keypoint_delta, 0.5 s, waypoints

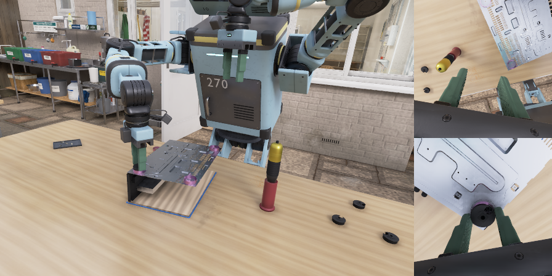R -181 349 701, 0 100 1, 57 1 -82, 36. L 78 89 754, 0 100 0, -55 0 84, 48. Base. Camera 480, 2 35 94, 100 -5 0

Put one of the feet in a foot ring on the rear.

R501504500506499492495499508 L500500500500500500499500500 B500500500
